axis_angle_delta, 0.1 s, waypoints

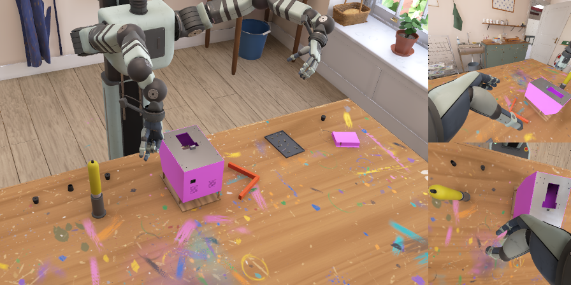R 639 -239 276, 54 -57 -62, -39 49 -78, 19, tips 12 17 105, 13 61 105, 5 36 62, -8 34 56. L 552 379 389, -17 -77 -61, -98 21 0, 81, tips 13 10 103, 18 -89 104, 3 -89 105, -11 -90 102. Base. Camera 1645 -663 1218, -65 43 -63, 51 86 7

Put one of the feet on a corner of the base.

right position: -0.2 -0.1 0.0; gripper: 1.8; thumb: 0.0 0.0 0.0; index: 0.0 0.0 0.0; middle: 0.0 0.0 0.0; ring: 0.0 0.0 0.0
left position: -0.2 -0.1 0.0; rotation: 0.84 -0.39 0.37 0.9
base: 1.1 1.7 -2.7
